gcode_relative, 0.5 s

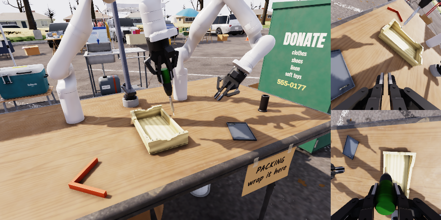R 465 47 288, -3 20 -98, 0 -98 -20, 32. L 439 336 144, -3 -72 -70, -78 -42 47, 8. Camera 1073 -218 460, -83 35 -43, 41 91 -4

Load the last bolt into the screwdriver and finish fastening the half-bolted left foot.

T1 G91 G1 X26.4 Y-78.0 Z-16.5 A-8.3 B0.2 C-0.1 S0.4
T2 G91 G1 X13.8 Y10.8 Z-16.7 A12.5 B13.9 C20.3 S11.0
